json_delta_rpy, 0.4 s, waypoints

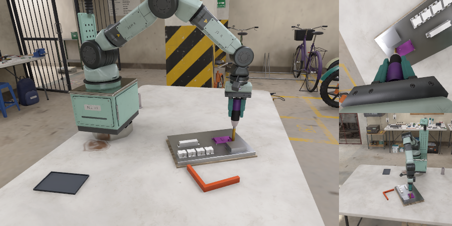R 571 -31 915, -1 0 -100, -100 -7 1, 33. Camera 550 -932 1271, -25 89 -37, 97 26 -2

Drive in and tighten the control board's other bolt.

{"arm": {"position": {"x": -0.2, "y": 0.2, "z": -2.3}, "rotation": {"roll": 0.0, "pitch": -0.2, "yaw": 0.1}, "grip": 0.00}}
